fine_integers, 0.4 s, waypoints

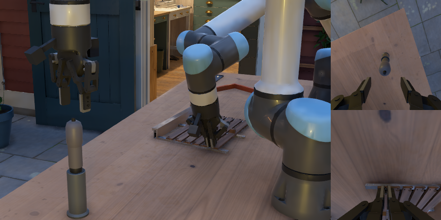R 346 201 39, -5 -38 -92, 99 -13 -1, 5. L 511 643 256, 0 0 -100, 92 -39 0, 63. Camera 13 1418 513, 35 -89 -29, -93 -37 1
34631,20056,3899,21441,18830,-4337,544,51090,64293,25558,-26171,-17305,42,6257

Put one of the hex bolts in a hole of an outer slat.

34644,20136,3572,21444,18830,-4329,0,51090,64289,25560,-26171,-17305,44,6257
